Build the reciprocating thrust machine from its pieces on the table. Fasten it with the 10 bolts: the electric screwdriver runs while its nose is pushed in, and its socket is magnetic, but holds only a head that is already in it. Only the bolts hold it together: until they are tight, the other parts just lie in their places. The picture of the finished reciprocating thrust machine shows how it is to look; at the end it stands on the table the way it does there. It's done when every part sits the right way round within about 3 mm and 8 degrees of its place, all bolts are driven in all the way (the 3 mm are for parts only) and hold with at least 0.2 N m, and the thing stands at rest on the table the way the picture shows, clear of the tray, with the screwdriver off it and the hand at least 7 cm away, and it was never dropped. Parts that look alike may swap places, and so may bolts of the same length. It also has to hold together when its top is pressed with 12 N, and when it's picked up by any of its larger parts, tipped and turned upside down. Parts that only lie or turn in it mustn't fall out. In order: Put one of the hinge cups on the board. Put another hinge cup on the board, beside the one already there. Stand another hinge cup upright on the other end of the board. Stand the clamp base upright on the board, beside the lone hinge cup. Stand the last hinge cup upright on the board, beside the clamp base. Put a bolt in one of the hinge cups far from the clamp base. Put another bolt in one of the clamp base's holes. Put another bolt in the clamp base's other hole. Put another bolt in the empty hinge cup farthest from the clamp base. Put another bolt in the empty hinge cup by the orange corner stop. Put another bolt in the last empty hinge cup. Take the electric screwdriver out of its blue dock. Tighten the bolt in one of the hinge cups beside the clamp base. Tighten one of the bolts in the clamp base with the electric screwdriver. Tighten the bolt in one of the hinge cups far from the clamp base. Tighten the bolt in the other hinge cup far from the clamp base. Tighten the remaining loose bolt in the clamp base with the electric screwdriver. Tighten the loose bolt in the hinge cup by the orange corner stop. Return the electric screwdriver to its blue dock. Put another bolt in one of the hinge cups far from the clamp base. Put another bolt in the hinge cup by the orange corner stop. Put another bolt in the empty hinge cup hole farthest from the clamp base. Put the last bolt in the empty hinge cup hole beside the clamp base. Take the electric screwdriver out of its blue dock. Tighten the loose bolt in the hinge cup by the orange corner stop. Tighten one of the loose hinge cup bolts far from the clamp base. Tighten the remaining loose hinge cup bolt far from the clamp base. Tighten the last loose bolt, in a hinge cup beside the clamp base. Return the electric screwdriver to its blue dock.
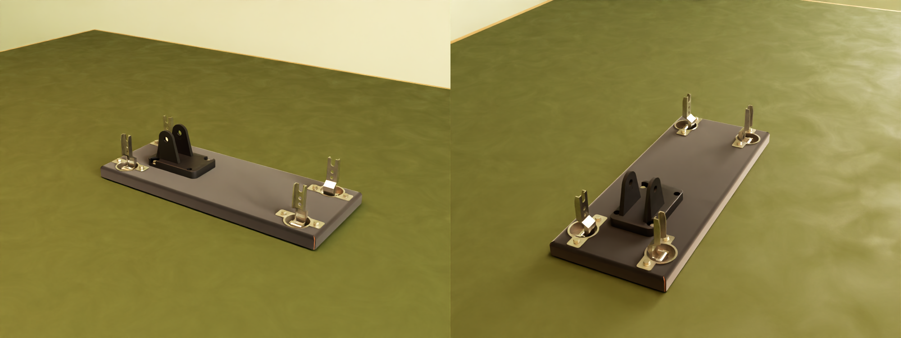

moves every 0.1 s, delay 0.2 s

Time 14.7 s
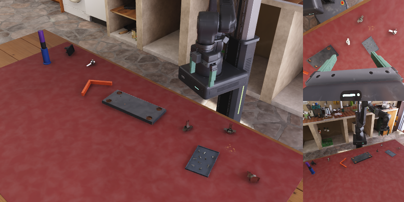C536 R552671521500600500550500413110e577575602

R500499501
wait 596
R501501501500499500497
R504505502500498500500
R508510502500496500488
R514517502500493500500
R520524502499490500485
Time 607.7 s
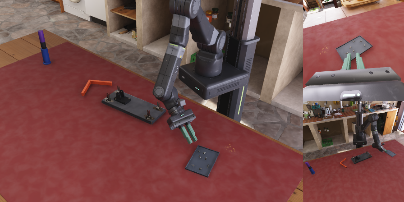C536 R547732495544555429415502448015e536608561

R500505501499500500500
R500502502499500500495
hold
R500499501500500500500
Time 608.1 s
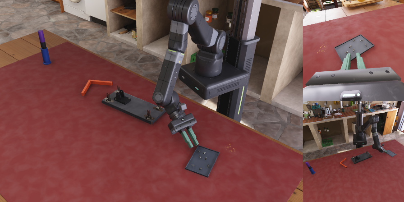C536 R547736494545553428415500447018e534613557

R500498501500500500505
hold
R501499501
hold
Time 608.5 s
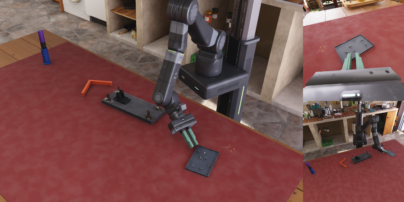C536 R547736494545553428415500447013e534613557

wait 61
R501500499
R502500497
R505502493
R508503490
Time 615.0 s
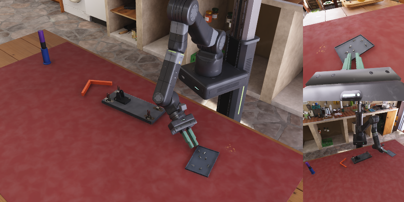C536 R548736493545553428415500447013e534614557

R508504488
R507504490
R506504492
R504504494
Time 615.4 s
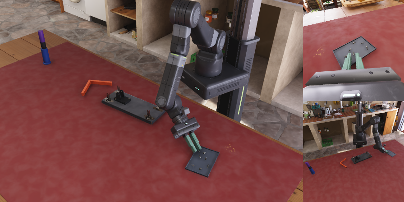C536 R551738488545553428415500447013e536615554

R503504496
R503504497
R503503498
R502502499
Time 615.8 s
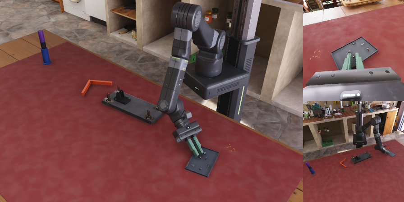C536 R553741485545553428415500447013e537618551

hold
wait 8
R501500500
hold
hold
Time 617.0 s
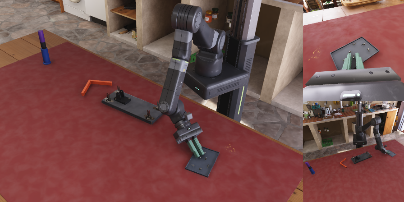C536 R553741485545553428415500447013e538619550

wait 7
R500500501501500500487
hold
hold
hold
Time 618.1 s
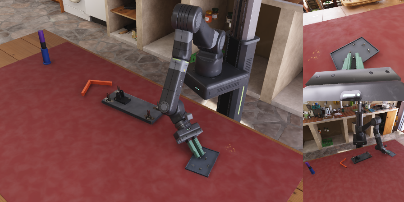C536 R553741484545553428415500447013e538619550

hold
hold
hold
hold
hold
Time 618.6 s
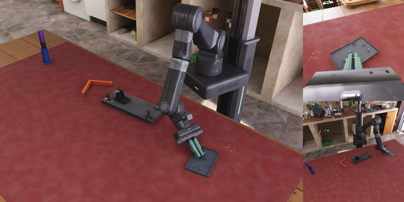C536 R553741484545553428415501447006e538619550

R500498502
R499495504
R497489507
R495487509
R496489509
R497493507
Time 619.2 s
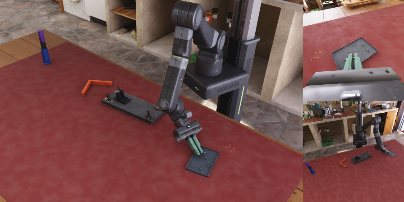C536 R552738486545553428415501447006e538617552

R498496503
hold
hold
hold
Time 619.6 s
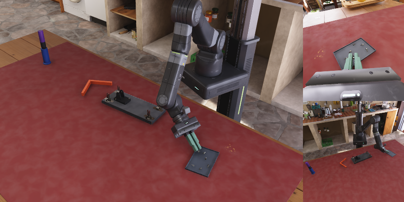C536 R551736488545553428415501447006e537614555

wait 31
R501497501
R500493501
R500489502
R499484505501500501500
R497480511503500503500
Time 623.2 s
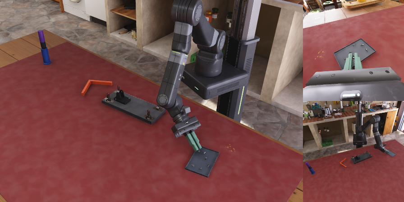C536 R551735488545553428415501447006e538613555

R493479519506499505500
R489482528509499507500
R486489539513500509500
R483493547515500511500
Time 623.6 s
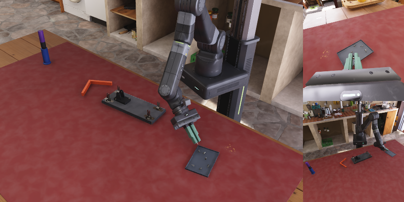C536 R549727492543558431415500447006e542604562

R481495551517499512500
R480495553518499512500
R480496553518499512500
R479496554518499513500
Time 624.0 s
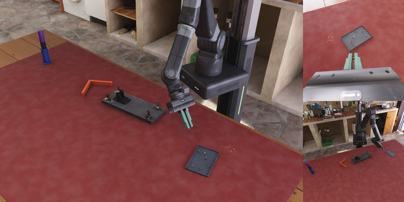C536 R541723514532580449416499446006e550590577

R478496554518499513500
R479495554519499512500
R479496554519499512500
R480497551517498512500
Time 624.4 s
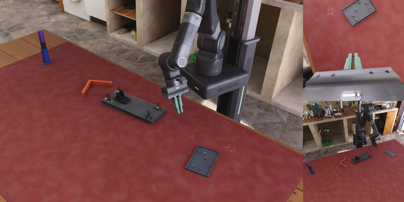C536 R533721535519593469417498444006e555584584

R482501544515499510500
R486506535512499508500
R491514524509499506500
R495519515506500504500
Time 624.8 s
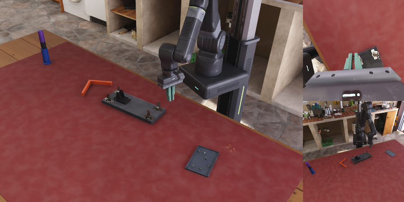C536 R524720558503600496418500442006e557581590

R498520507
R499517503
R499512501
R500507501
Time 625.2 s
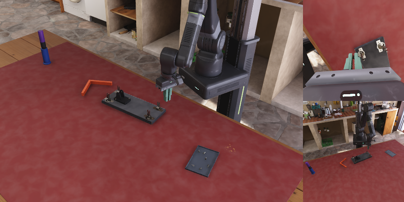C536 R522727563498600503419500442006e554585584

hold
hold
hold
hold
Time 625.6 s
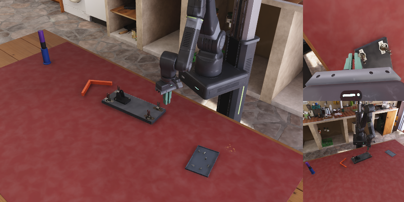C536 R521731563498600503419500442006e552587581

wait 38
R499501499
R496502497
R492504494
R489506491
R489508491
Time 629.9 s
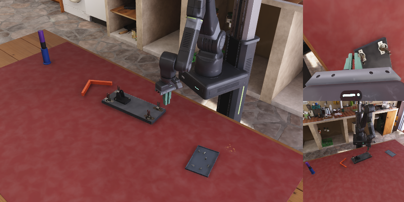C536 R521732563498600503419500442006e551588580

R492508493
R496507497499500500500
R499505499
R500504501
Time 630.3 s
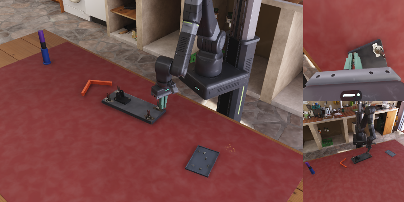C536 R516735559498600503419500442006e548591576

hold
R501501501
R501501500
R500501501
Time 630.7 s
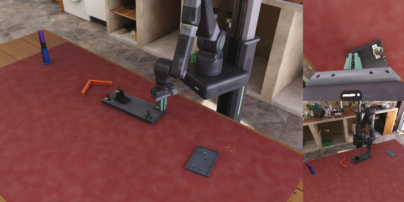C536 R516737558498600502419500442006e546593574

hold
R500500502
hold
R499500502
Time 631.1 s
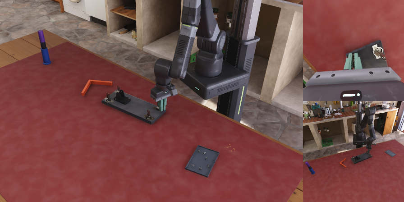C536 R516737558498600502419500442006e546593574

hold
R500500501503500502500
R500500501506499505500
R501501501509499506500
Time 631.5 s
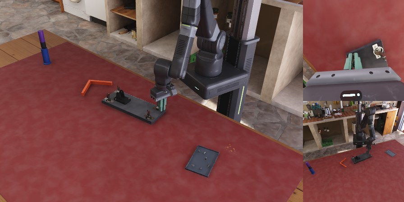C536 R515738559498600502418500442006e546593574

R501502500510500507500
R500502500510500508500
R501500500509500508500
R501500500507500506500
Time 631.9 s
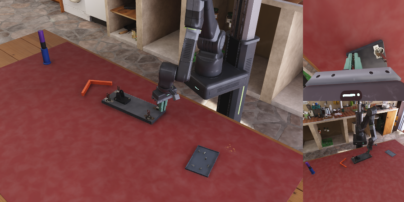C536 R516738559490598515419501442006e549595569

R500501500505500504500
R500501500503500502500
hold
hold
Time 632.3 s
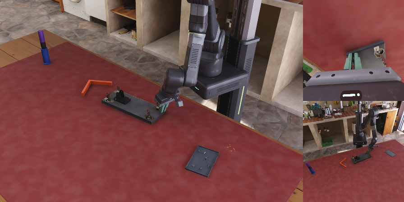C536 R516739558481595526419500442006e552598564

hold
hold
hold
hold
